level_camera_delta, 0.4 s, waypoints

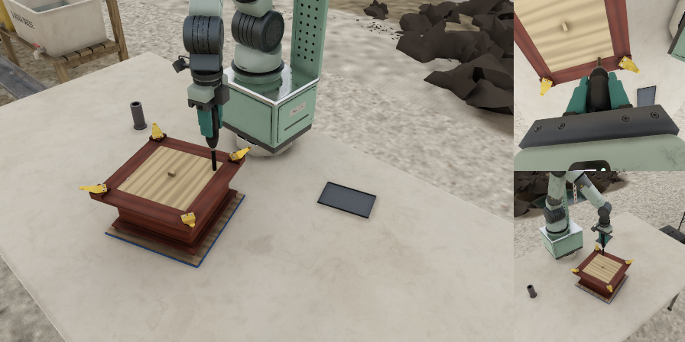R -107 543 811, 0 100 0, 47 0 88, 32. Camera 1583, 0 64 77, 100 0 0

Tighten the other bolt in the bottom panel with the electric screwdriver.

R498505500500500499468
